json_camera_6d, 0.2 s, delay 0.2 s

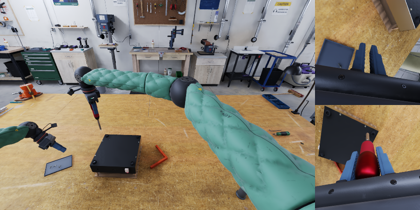R -360 29 782, -1 84 54, -57 -45 69, 35. L -566 269 818, 63 65 42, 52 6 -86, 11. Camera 1572, 1 -84 -54
{"right": {"position": [-0.360, 0.029, 0.782], "rotation": [-0.819, 0.307, -0.486, -0.574, -0.446, 0.686], "gripper": 0.035}, "left": {"position": [-0.566, 0.269, 0.818], "rotation": [0.583, -0.755, 0.300, 0.515, 0.058, -0.855], "gripper": 0.011}}

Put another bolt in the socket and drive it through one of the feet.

{"right": {"position": [-0.344, 0.038, 0.826], "rotation": [-0.858, 0.276, -0.432, -0.513, -0.468, 0.719], "gripper": 0.025}, "left": {"position": [-0.640, 0.318, 0.817], "rotation": [0.406, -0.583, 0.704, 0.877, 0.032, -0.479], "gripper": 0.011}}
